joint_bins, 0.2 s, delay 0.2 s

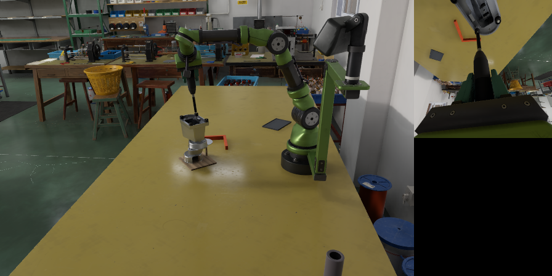R joints -22 21 -12 70 -72 111 46, 452 -31 357, 10 -63 -77, 96 27 -10, 37. Camera 173 1244 648, 16 -91 -39, -99 -16 -4

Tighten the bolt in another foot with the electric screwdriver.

128 127 128 131 129 126 131 0
